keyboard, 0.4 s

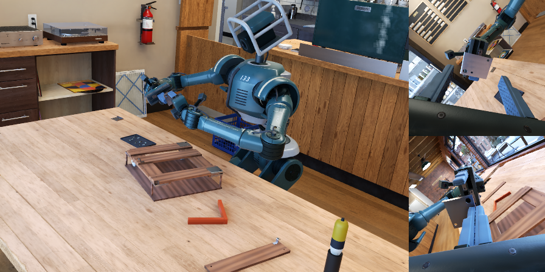R -116 540 1778, 38 1 -93, -81 49 -33, 0. L -74 528 1726, -37 0 93, 47 86 19, 70. Base. Camera 803, 3 36 93, 100 -8 0

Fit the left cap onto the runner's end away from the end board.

R> f1 L> a1 w4
